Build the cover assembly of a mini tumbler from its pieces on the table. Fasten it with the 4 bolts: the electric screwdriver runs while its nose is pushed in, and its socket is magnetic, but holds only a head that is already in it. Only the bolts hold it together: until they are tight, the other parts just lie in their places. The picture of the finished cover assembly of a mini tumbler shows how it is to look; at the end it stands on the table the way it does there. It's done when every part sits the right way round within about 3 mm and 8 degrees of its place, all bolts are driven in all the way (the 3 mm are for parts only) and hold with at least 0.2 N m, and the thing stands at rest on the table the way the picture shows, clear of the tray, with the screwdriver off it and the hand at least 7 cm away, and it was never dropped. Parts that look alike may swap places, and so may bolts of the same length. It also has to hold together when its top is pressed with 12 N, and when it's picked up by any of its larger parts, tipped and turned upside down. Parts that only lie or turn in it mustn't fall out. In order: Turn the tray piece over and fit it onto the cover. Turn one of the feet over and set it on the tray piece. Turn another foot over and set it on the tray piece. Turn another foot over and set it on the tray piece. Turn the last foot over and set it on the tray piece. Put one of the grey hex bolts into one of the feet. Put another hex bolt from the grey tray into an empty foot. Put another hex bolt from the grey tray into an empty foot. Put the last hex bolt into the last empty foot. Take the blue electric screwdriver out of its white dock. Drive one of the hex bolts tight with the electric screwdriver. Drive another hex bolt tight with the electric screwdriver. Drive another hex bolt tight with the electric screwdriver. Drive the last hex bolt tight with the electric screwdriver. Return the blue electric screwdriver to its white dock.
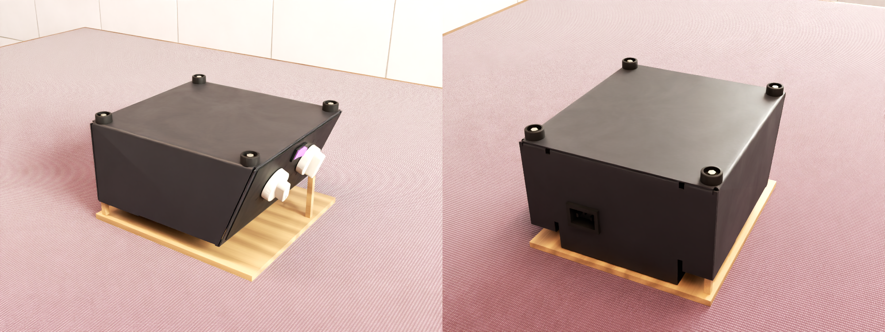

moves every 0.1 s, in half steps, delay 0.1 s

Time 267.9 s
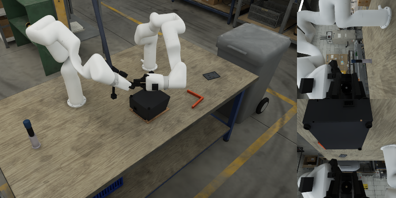C541 R476732548558564550435500576016e361656577 L481731553400502499502600499016e521675641

hold
L502502499500500500494
hold
hold
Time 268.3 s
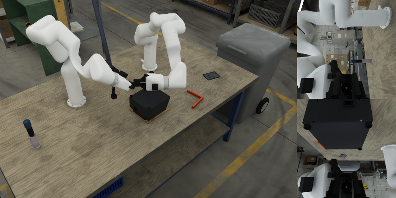C541 R476732548558564550435500576016e361656577 L481732553400502499502600499016e521675640

L500500500
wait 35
R500500500500500500514
R500500500500500500510
hold
hold
hold
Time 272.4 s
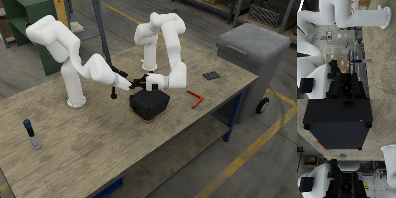C541 R476732548558564550435500576026e361656577 L481732553400502499502600499016e521675640

L500500500
L502500501
R495500497 L505500505
R487500491498500501500 L513500509498500499500
